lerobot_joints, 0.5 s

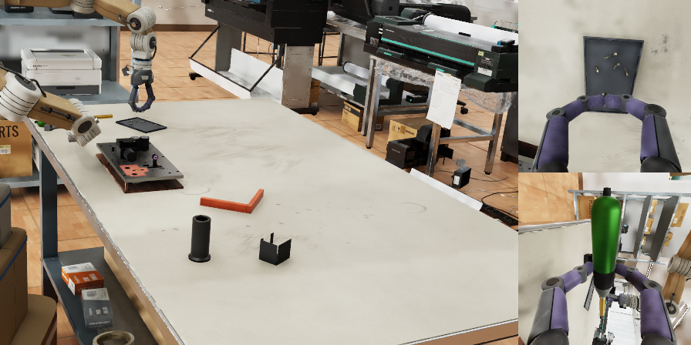R joints 57 9 -91 65 -27 45 35, 302 118 852, -38 91 -16, -8 13 99, 27, tips 0 -23 145, 0 20 145. L joints 92 36 -113 57 -70 13 -11, 475 410 810, 0 -1 -100, 56 83 -1, 0, tips 0 7 129, 0 -6 130. Torso joints 471. Base. Camera 766 -1979 1457, 5 94 -33, 100 -2 8
{"right_j1.pos": 57.2, "right_j2.pos": 8.9, "right_j3.pos": -91.4, "right_j4.pos": 64.5, "right_j5.pos": -26.6, "right_j6.pos": 44.6, "right_j7.pos": 34.6, "right_grip.pos": 21, "right_thumb_x.pos": 0.0, "right_thumb_y.pos": -22.9, "right_thumb_z.pos": 145.5, "right_index_x.pos": 0.0, "right_index_y.pos": 20.5, "right_index_z.pos": 145.5, "left_j1.pos": 92.3, "left_j2.pos": 36.3, "left_j3.pos": -113.4, "left_j4.pos": 57.4, "left_j5.pos": -70.2, "left_j6.pos": 12.8, "left_j7.pos": -11.1, "left_grip.pos": 0, "left_thumb_x.pos": 0.0, "left_thumb_y.pos": 6.9, "left_thumb_z.pos": 129.5, "left_index_x.pos": 0.0, "left_index_y.pos": -6.3, "left_index_z.pos": 130.2, "t1.pos": 470.6, "forward.pos": 0.0, "left.pos": 0.0, "turn_left.pos": 0.0}

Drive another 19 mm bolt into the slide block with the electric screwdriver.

{"right_j1.pos": 57.6, "right_j2.pos": 8.6, "right_j3.pos": -93.7, "right_j4.pos": 63.8, "right_j5.pos": -23.8, "right_j6.pos": 45.6, "right_j7.pos": 36.1, "right_grip.pos": 10, "right_thumb_x.pos": 0.0, "right_thumb_y.pos": 6.0, "right_thumb_z.pos": 131.6, "right_index_x.pos": 0.0, "right_index_y.pos": -16.7, "right_index_z.pos": 125.5, "left_j1.pos": 103.7, "left_j2.pos": 35.7, "left_j3.pos": -114.5, "left_j4.pos": 83.0, "left_j5.pos": -73.2, "left_j6.pos": 12.1, "left_j7.pos": 45.8, "left_grip.pos": 0, "left_thumb_x.pos": 0.0, "left_thumb_y.pos": 4.2, "left_thumb_z.pos": 128.1, "left_index_x.pos": 0.0, "left_index_y.pos": -1.4, "left_index_z.pos": 127.0, "t1.pos": 475.1, "forward.pos": 0.0, "left.pos": 0.0, "turn_left.pos": 0.0}
